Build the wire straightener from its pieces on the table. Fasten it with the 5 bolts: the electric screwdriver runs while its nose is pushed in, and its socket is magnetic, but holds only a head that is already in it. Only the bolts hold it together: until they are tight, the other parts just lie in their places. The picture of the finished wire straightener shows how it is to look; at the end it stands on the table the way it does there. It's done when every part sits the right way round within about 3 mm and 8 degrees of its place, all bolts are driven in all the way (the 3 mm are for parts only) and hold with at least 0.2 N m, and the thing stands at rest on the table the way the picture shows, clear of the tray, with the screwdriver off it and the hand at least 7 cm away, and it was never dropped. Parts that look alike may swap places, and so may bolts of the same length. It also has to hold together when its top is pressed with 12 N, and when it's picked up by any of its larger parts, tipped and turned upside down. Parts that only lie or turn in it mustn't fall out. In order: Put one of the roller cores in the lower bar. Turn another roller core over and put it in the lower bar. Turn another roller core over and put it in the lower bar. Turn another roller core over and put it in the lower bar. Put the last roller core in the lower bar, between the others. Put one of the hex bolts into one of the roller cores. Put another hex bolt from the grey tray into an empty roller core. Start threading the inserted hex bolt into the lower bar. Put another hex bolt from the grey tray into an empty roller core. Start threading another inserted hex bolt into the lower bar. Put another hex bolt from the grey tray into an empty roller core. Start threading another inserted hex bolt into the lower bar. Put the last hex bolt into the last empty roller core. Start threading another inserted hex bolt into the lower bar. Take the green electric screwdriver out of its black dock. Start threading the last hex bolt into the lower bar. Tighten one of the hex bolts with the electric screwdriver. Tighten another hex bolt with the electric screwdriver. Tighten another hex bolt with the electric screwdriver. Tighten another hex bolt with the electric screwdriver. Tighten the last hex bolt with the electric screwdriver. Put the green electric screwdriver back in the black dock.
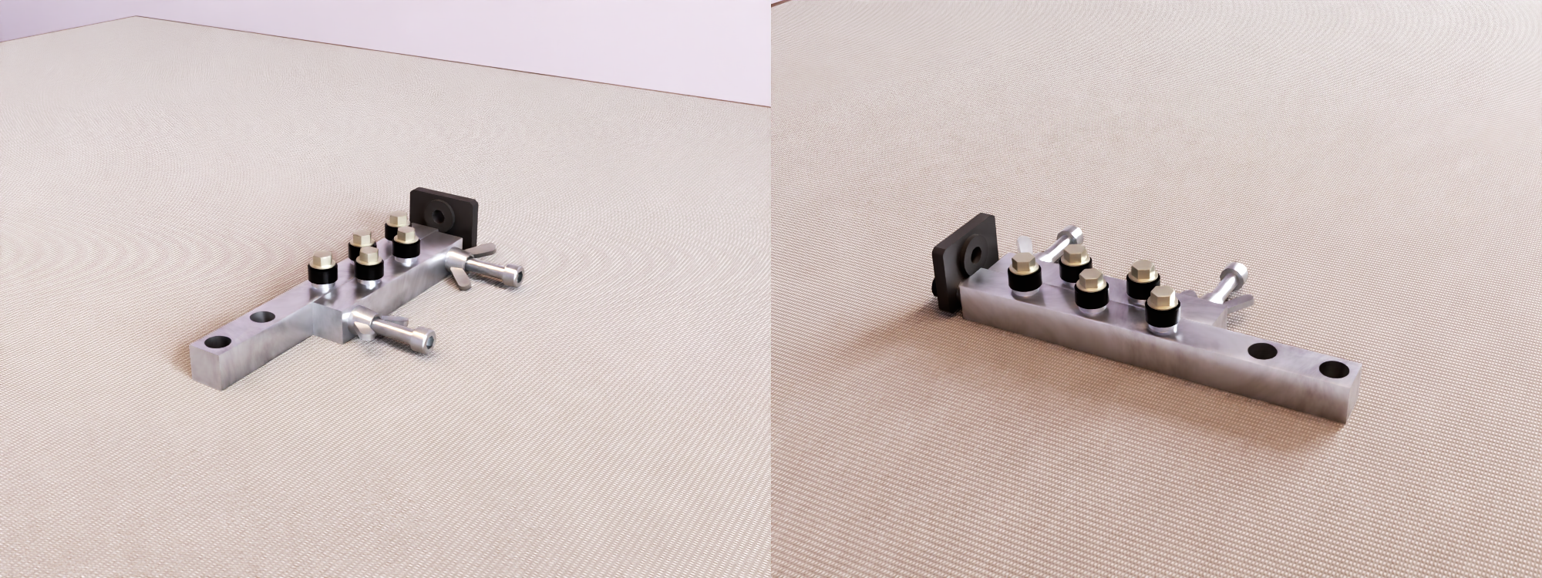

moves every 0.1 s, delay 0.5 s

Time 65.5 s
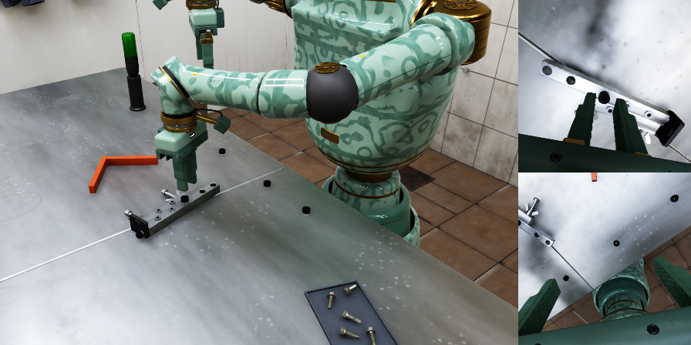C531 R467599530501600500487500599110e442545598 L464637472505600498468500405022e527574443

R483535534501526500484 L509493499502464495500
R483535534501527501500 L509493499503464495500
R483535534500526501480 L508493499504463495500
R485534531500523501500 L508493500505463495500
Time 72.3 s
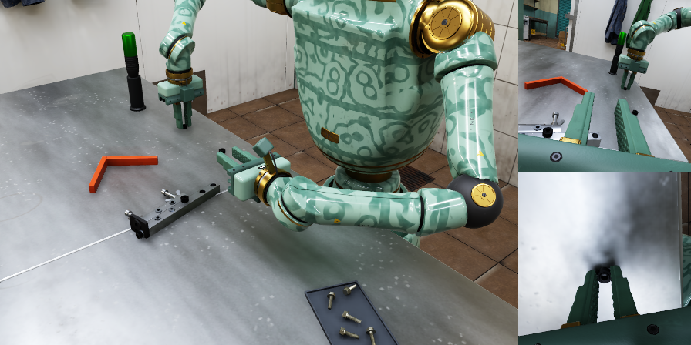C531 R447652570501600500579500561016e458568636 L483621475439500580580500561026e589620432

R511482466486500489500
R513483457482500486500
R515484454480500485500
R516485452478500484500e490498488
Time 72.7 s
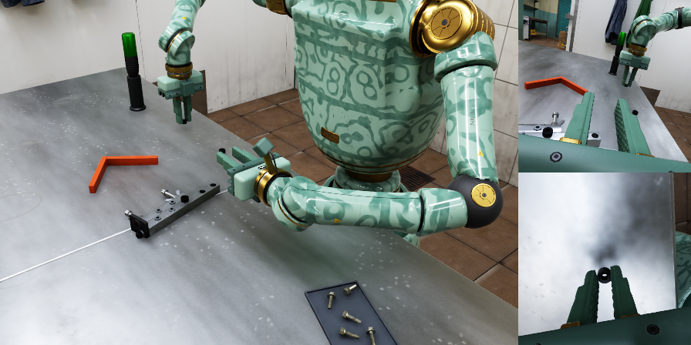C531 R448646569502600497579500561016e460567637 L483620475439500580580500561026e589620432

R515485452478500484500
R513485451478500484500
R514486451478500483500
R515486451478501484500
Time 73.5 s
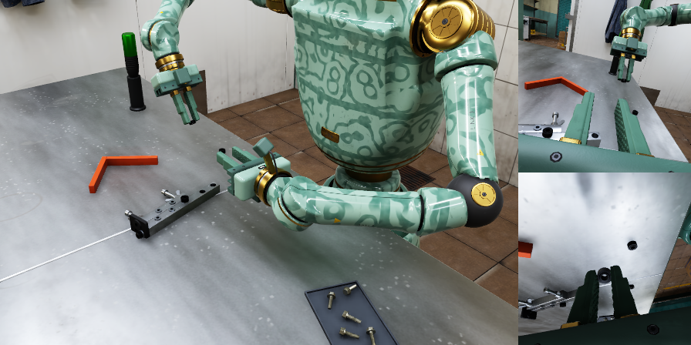C531 R459632533540577450578499562016e451568626 L483621475439500580580500561026e589619432

R516489450479501484500
R516490452480501485500
R517492458483501488500
R517495464488501491500
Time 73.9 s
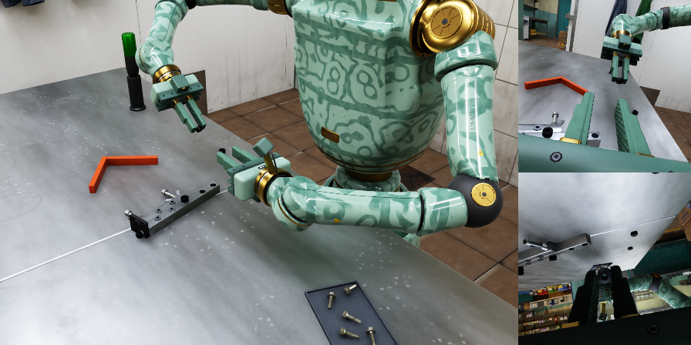C531 R467626509556542429578500562016e446578616 L483621475439500580580500561026e589619432

R515497472493501494500
R513498479496501497500
R509499487
R506500494
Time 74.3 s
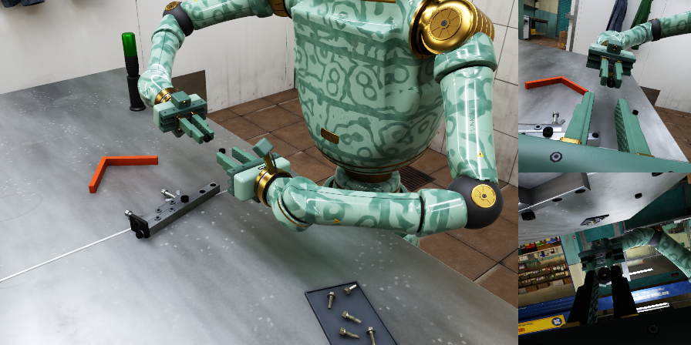C531 R473622491562512422578500562016e446595601 L483621475439500579579500561026e589620432

hold
hold
hold
R500500500
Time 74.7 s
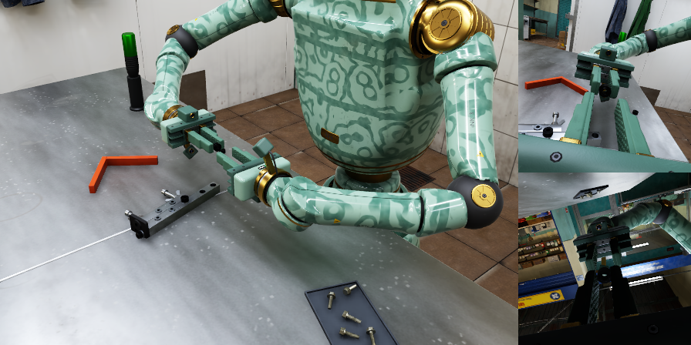C531 R479620480562499421579500562016e448602593 L483621475439500580580500561026e589620432

hold
hold
hold
hold
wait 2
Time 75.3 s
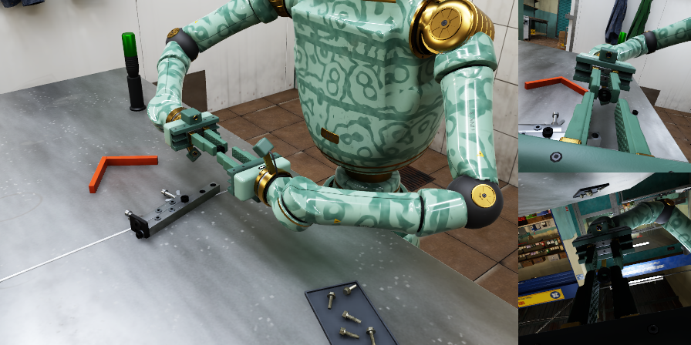C531 R480621479561499421579500561016e448602592 L483621475439500580580500561026e589620432

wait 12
L500499501
L498500503
L496500505
L495501506
L495501507
L496501507
L497500505
L498500503
hold
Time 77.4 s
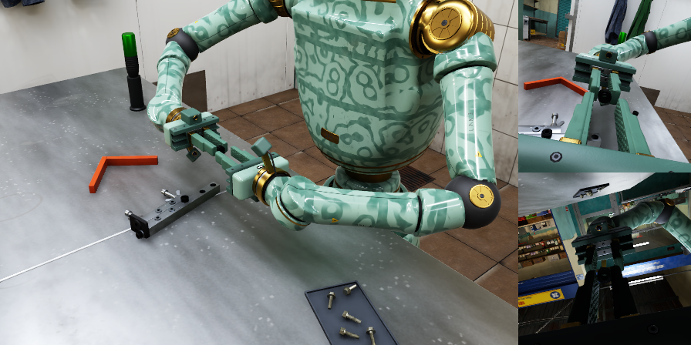C531 R480621479561499421579500561016e448602592 L481621477439500580580500561026e587620433

hold
L501499500500500500485
hold
hold
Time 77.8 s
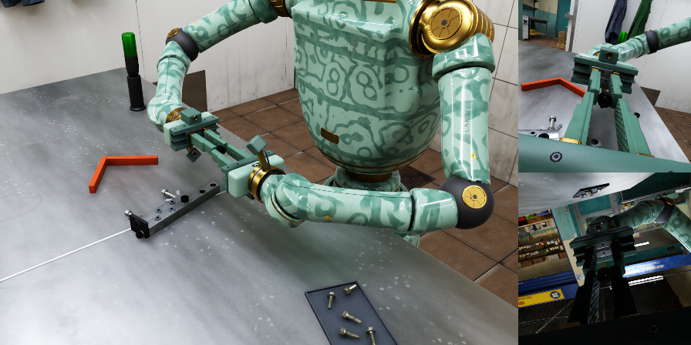C531 R480621479561499421579500561016e448602592 L480621479439500580580500561026e586621433

hold
hold
hold
hold
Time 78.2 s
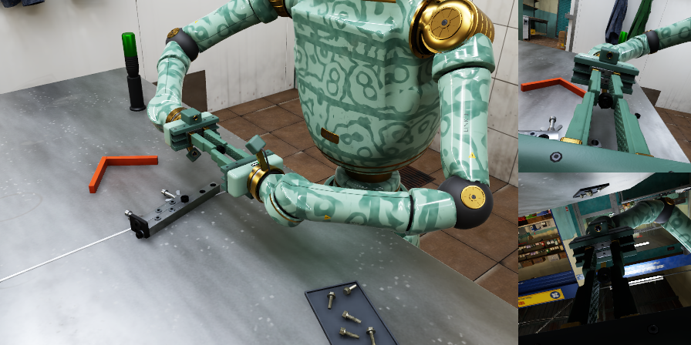C531 R480621479561499421579500561016e448602592 L480621479439500580580500561016e586621433

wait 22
R501500501500500500514
R500499501500500500510
hold
R499498502
R498499504e498495502
R494499508 L500500501
R491499513
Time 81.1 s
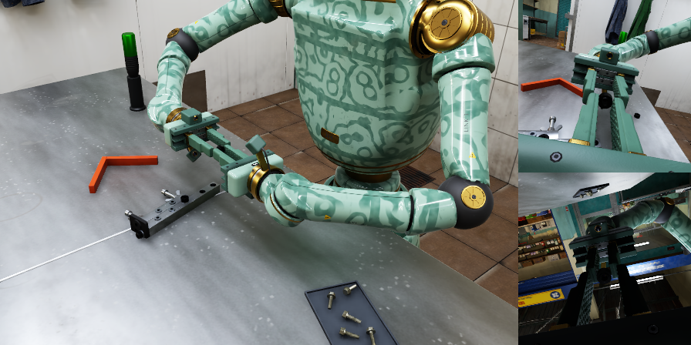C531 R480621479561499421579500561026e448602593 L480621479439500580580500561016e586621433

R489499518502500502500 L502500499
R488499522506500504500 L503499497499500499500
R488497525510500507500 L503500495497503497500
R490497528514499511500 L502501494494506496500
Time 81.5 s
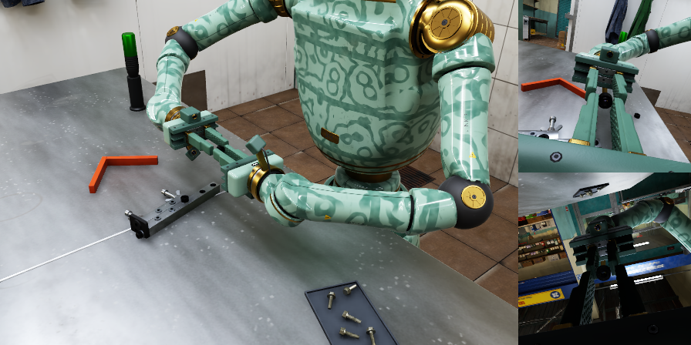C531 R478620481561499421579500561026e447601594 L480621479439500580580500561016e586621434

R491496530518499514500 L499503495489509493500
R492496531520499515500 L497503497485512491500
R493496532521500516500 L494503497481514490500
R493497532521500516500 L492504499479515490500
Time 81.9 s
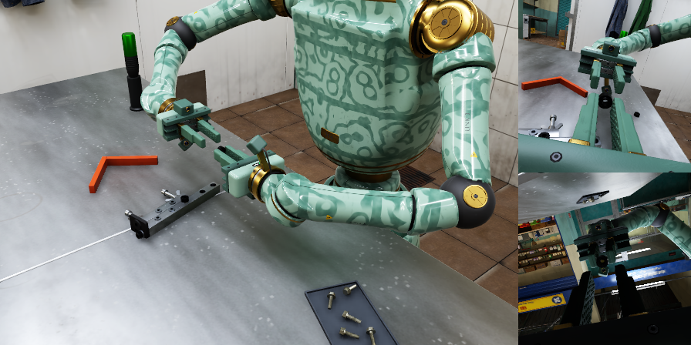C531 R473620490561510421579500561026e446593602 L481621478441503580580499559016e586619432

R492497532521499516500e502460511 L491504499478516491500
R491497532521499516504 L491504499477516492500
R491497532521500516500 L491504499476516493500
R492497532522500516500 L491504499476516495500
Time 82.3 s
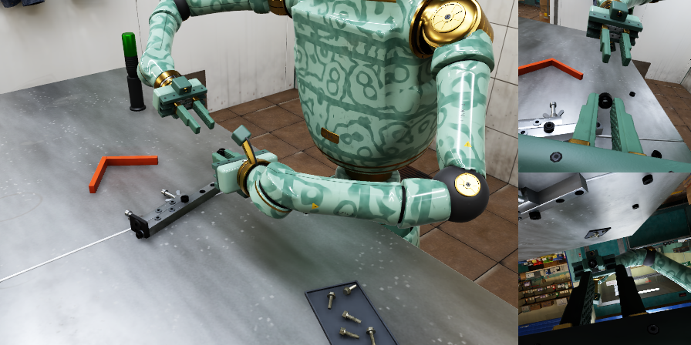C531 R469619504554548430579500561026e444574611 L479623476459530586590500543016e576609425

R492497532522499516500 L491504500476516496500
R492497531522499516504 L491504500476516498500
R493497531522500516500e501475492 L491503499476516500500
R493497532522500517500 L491503499477516501500
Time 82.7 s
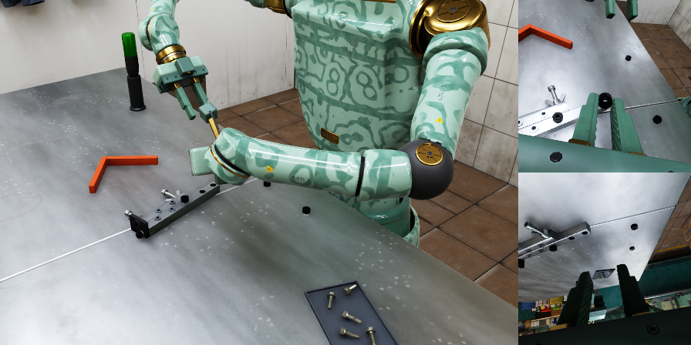C531 R466618516542573446579500561030e445559616 L475625475482558579597500522016e557596424

R493497529520500515500 L492503499479518502500
R495497525517500513500 L492503500481521503500
R496498519513499510500e499490490 L491503500485525504500
R497498512509499506500 L492503500489529504500
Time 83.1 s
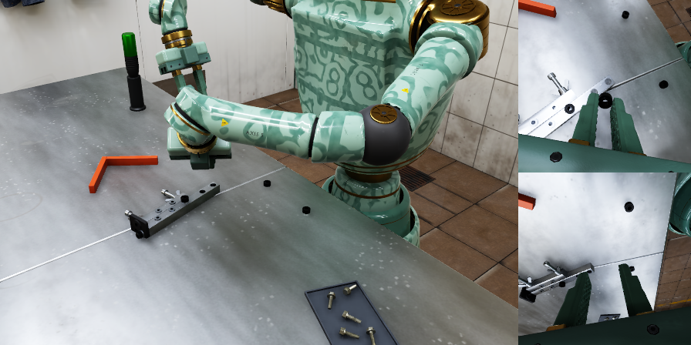C531 R462617530522594473579499561034e446550616 L471627475501583556600500498016e542584429

R499499506505500503500 L492504499493533504500
L492503499495535504500
L492504500496535504500
L491504500496535505500
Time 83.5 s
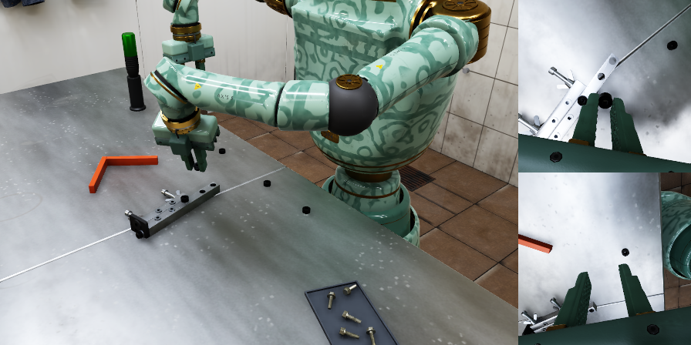C531 R460616541503600496579500561034e446544612 L467629475511595529594499467016e531577438

L492504500497535505500
L492504499498536505500
L492504499498536506500
L491504499499535506500
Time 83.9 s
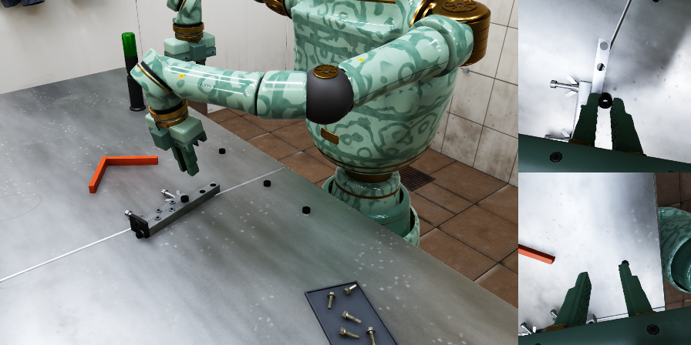C531 R459615542501600500579499561034e446543611 L464630474516598514566500425016e524578446

L491504499500535506500e501512506
Re499503501 L492504499500535506500
L493505500501535506500
L493506500502533505500
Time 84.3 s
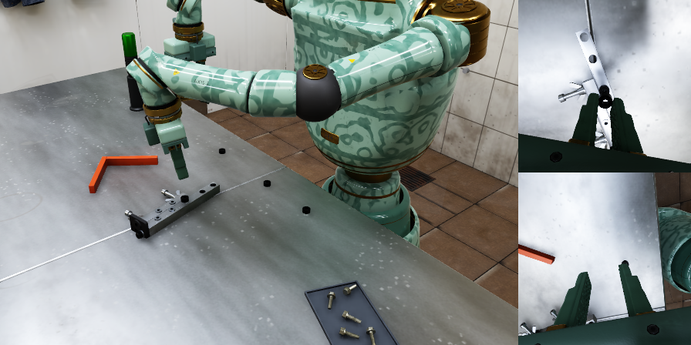C531 R459615542501600500579499561034e446543611 L460632473513599503519500402016e522580452

L494507499502526504500
L496508500501519503500
L498508500501512502500
L499507501500506501500
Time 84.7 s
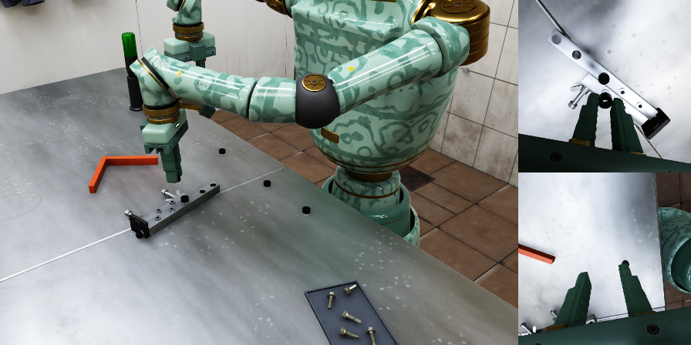C531 R459615542501600500579499561034e446543611 L456635473504600499461501408016e523585453

L500504500500502501500
hold
hold
hold
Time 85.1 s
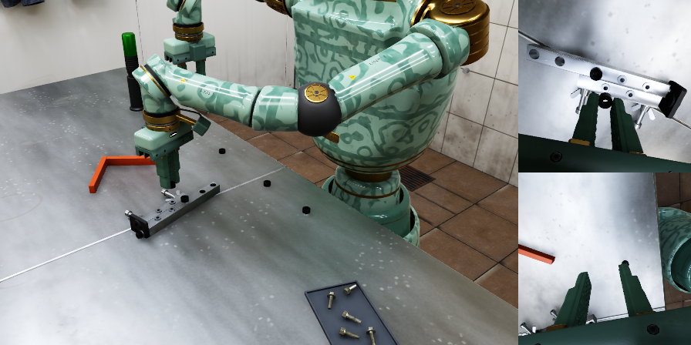C531 R459615542501600500579499561034e446543611 L454638473501600500440501420016e524588454

hold
hold
hold
hold
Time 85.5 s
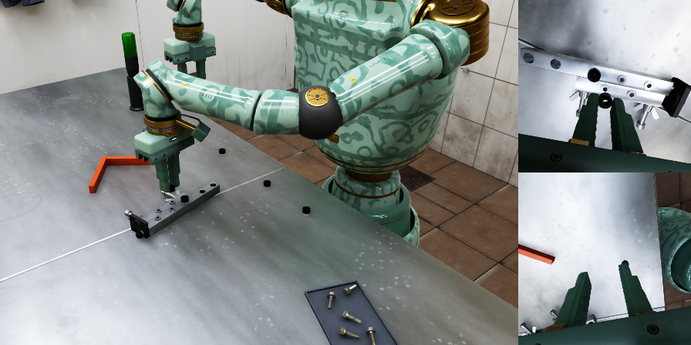C531 R459615542501600500579499561034e446543611 L454639473500600500438500421016e524589454

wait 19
L501502500
L500505500500500499500
L500507500
L500509501
L500510500
L500509500
L500507500
L501505500
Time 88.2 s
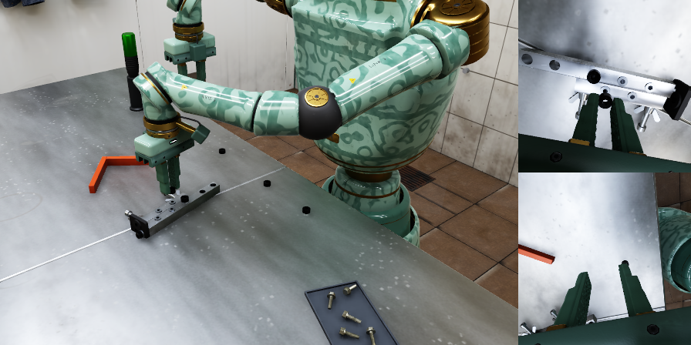C531 R459615542501600500579499561034e446543611 L454642473501600500438501421016e524590455

L501503500
hold
hold
hold
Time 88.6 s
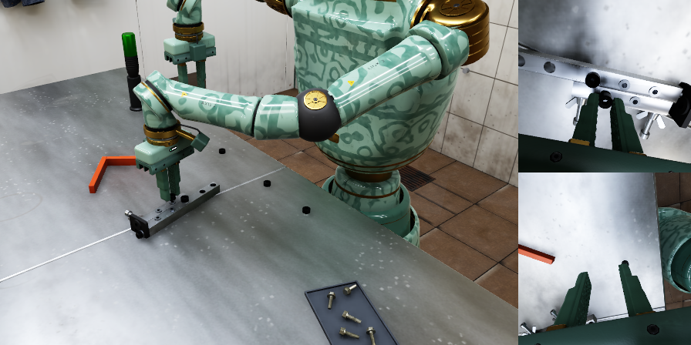C531 R459615542501600500579499561034e446543611 L454646473501600500438501421016e524592456

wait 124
L501500500500500500515
R500500500 L501500500500500500506
R501502500 L500499500
R503505499 L500496500
R507509497 L500492500
R513517496 L500488500500499500500
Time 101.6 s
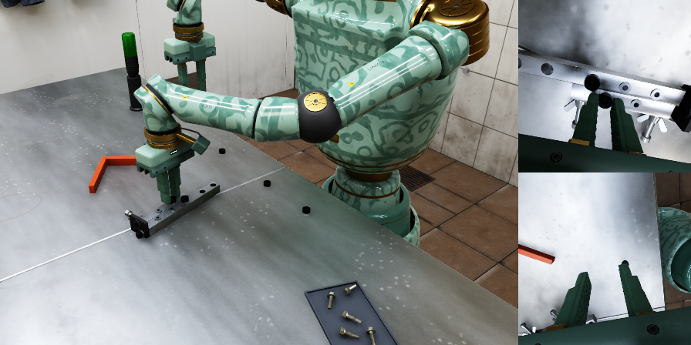C531 R459615542501600500579499561034e446543611 L454646473501600500438501421016e524592456

R518524494 L501484500499496500500
R522531492 L504482500499490499500
R524535490 L507483500499483498500
R523536490 L509487500499475496500
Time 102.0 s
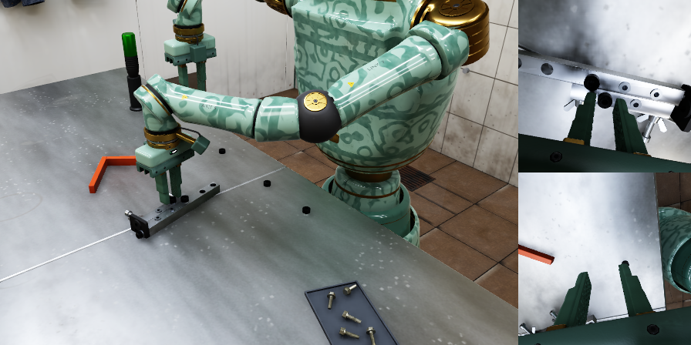C531 R460617542501600500579499561034e445544609 L454645473501600500438501421022e524591456

R520534492 L510490499498469495500
R514528495 L511493499498465494500
R508521498 L511493499499464494500
R504513500 L511493499501464494500
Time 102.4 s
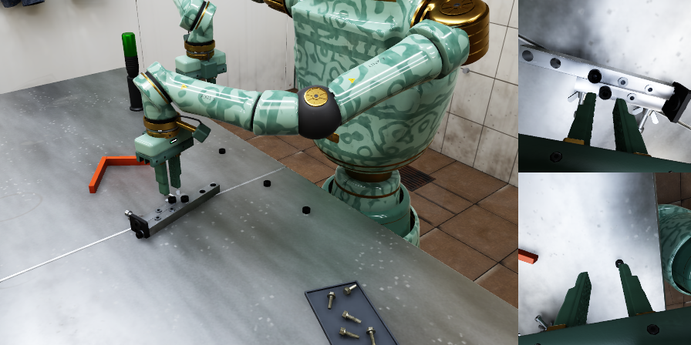C531 R468629539500600501579499561034e441549599 L455639472502600499447500415022e524588454

R501507500 L511493499501463494500
L511494499502463494500
L511494499503463495500
R500500501 L511494499503464495500
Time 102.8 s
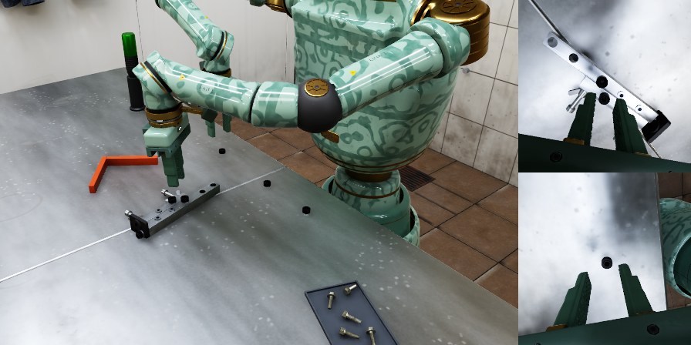C531 R475642536501600501579499561034e438557589 L459635472509600499492500400022e523584452

L510493499504464495500
L510493500505463496500
L511493500505464496500
L512494499508467496500
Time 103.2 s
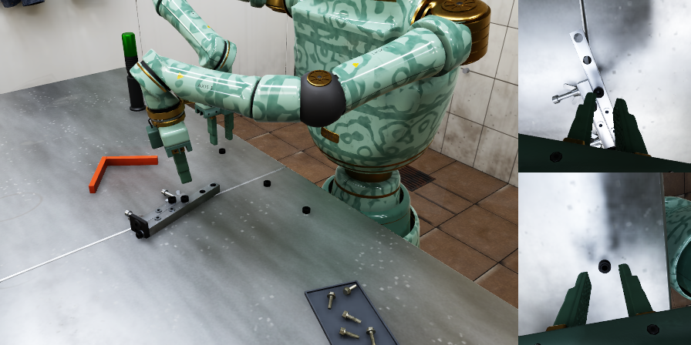C531 R475645536501600500579499561034e438558588 L464632472516598508545500411022e525580447

L511494499511470496500
L511495499515474496500e524512479
Re500496496 L511495499519478497500
L511495498523481498500
